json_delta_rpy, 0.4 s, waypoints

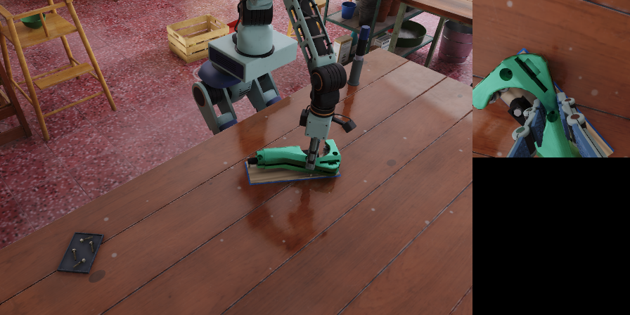R 524 -225 65, -4 1 -100, 52 -85 -3, 21. Base. Camera 1044 -971 880, -56 48 -68, 66 76 0

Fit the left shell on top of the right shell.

{"arm": {"position": {"x": -1.9, "y": -1.2, "z": -1.0}, "rotation": {"roll": 0.0, "pitch": 0.2, "yaw": 0.0}, "grip": 0.00}}
